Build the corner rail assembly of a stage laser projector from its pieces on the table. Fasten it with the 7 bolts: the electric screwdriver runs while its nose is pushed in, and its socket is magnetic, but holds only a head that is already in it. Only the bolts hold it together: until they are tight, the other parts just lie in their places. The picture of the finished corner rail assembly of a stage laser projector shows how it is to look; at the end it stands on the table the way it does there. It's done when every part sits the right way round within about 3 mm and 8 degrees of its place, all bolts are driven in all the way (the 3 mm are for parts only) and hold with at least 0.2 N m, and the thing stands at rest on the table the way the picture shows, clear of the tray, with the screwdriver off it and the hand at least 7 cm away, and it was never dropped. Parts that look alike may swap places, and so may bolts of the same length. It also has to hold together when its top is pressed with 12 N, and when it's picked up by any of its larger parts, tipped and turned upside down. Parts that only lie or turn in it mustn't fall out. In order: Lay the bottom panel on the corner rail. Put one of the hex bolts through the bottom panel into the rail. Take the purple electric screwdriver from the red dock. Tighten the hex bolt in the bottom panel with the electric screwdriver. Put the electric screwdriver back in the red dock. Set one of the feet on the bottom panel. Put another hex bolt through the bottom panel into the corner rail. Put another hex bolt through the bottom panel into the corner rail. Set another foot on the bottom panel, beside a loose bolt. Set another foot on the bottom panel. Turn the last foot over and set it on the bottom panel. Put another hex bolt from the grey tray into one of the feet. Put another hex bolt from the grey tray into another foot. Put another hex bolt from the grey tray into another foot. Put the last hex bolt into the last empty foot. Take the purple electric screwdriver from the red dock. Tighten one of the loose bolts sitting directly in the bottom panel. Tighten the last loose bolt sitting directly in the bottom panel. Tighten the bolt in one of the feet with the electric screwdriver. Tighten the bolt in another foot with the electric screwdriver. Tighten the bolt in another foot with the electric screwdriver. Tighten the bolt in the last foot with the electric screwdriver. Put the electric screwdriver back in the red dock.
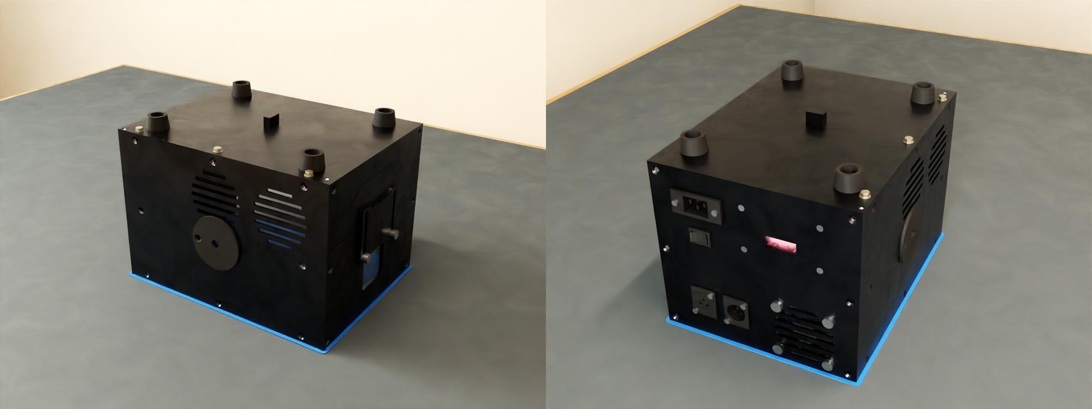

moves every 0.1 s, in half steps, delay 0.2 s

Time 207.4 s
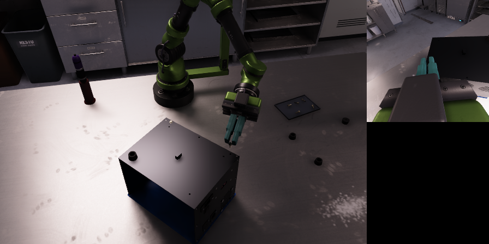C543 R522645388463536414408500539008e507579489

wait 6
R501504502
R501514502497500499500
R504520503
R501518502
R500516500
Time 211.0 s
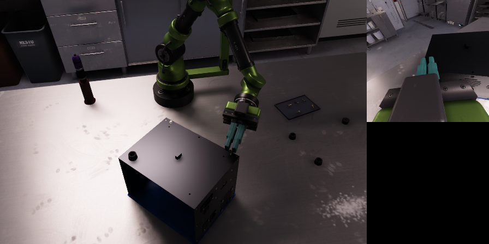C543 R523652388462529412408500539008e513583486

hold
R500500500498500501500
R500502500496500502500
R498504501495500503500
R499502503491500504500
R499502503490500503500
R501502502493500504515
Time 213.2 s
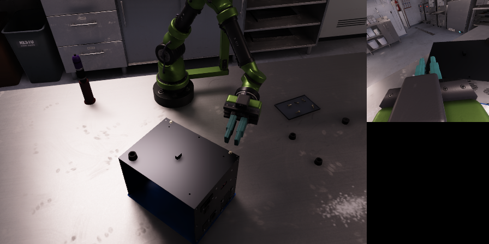C543 R523645389462521410408501539015e513581489

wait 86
R500500500500500500503
R504502507502502499500
R510508515505504497500
R520516530513508494500
R529526550520512490496
R542534566527514487500
R546542575532518484500
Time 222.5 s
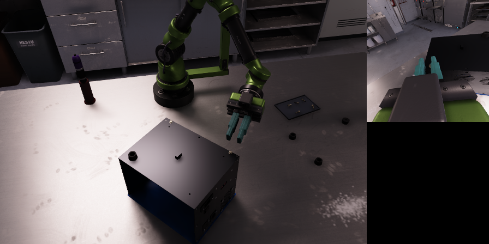C543 R526648394459528413410501543018e513581490

R549546581533520481506
R554548585532520479500
R555548587531520478500
R554548589531520478500
R553546588530518476500
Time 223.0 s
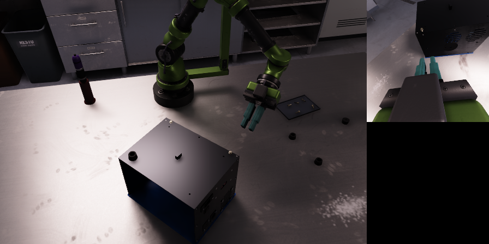C543 R540660416453559434419501558014e515582492

R555546584530518474500
R556544581529520472500
R557542583527520473500
R556540586526520471500
R557540588525520470500
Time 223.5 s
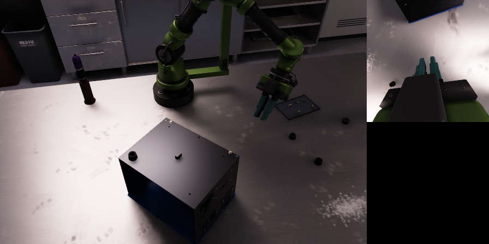C543 R555672439461584462431501572014e518583491

R559540587523520470500
R563542585522520469500
R563542585521520467500
R563542585521518467500e503504492
R561540581518518469500
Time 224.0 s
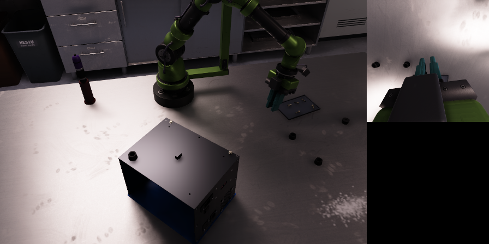C543 R572683463482598488446501584014e520585491

R555538575516518470500
R538534553511512477500
R517532521
R504522504
R502508499501500497500
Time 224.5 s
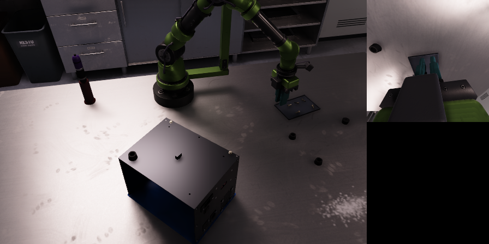C543 R585693482506600502459500591014e522586490

hold
R499500498
hold
hold
hold
hold
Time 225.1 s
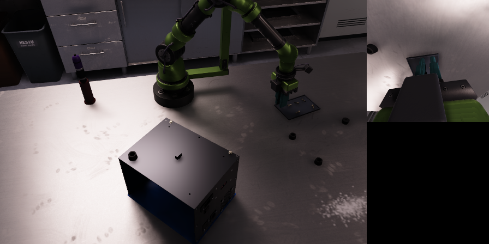C543 R585695482507600503459500591014e523587489

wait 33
R504502503
R508504503
R513506504
R517510507500498500500
R522512509
R523514511500498500500e519518488
R518514509500498500500
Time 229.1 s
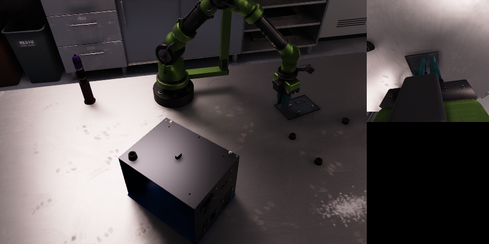C543 R588697483507600503458500591014e526589489

R512514505
R506512504
R501508502e503506492
R500506500
hold
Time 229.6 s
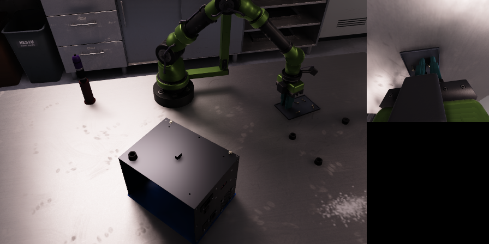C543 R592700485507600503457500590014e529593488

hold
R500500500500498500486
hold
hold
hold
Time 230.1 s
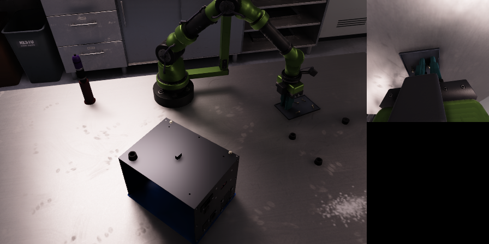C543 R592701485507600503457500590014e530593487

hold
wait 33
R500496500
R501490502
R497480499498500501500
R493470495
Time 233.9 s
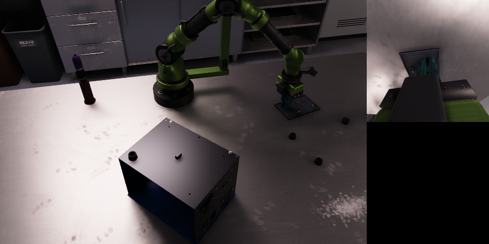C543 R592701485507600503456500590008e529593487

R479460479497500508500
R462452459494500514500
R447446444490502521500
R437444437489500523500
R436444434489500523500
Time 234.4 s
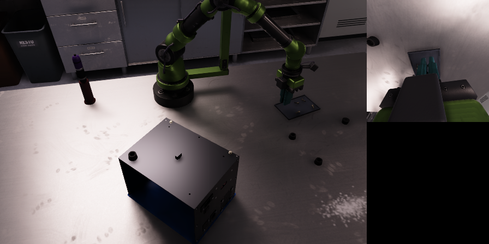C543 R588692480501600500456501590008e524589488

R435444432489500523500
R435440432487500524500
R436438434487500524500
R436438434488500526500
R436438434488500526500
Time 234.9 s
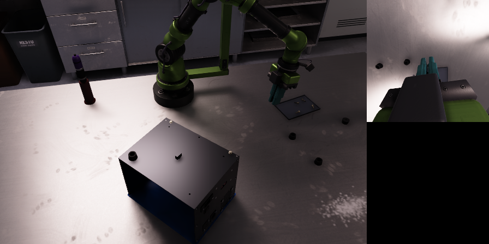C543 R570676463481598490456501590008e516583490

R437438433487500524500
R439436432489500523500
R437436433489500523500
R437438433487500524500
R433444433487500524500
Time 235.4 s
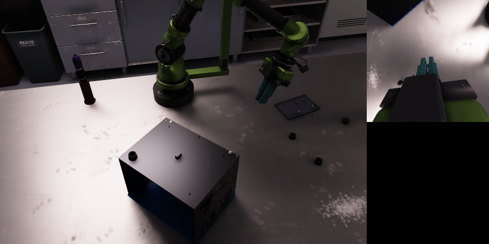C543 R553659444460589480456500590008e512580491

R429454435488498526500
R426462436487498527500
R425468439487500527500
R421476441487500527500
R416486444485500528500
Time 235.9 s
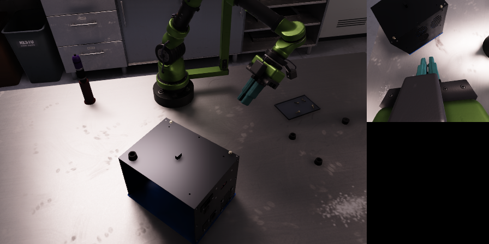C543 R534645426441575470455500589008e509580490

R410492445486500530500
R408496441486498530500
R420504448487498524500
R442514464491500518500
R465518479495500512500
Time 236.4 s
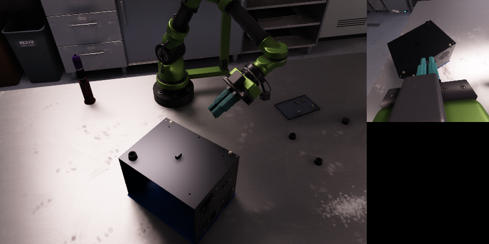C543 R510641410424552462455500589008e508580487

R487520491
R497514499498500501500
hold
hold
R502500499
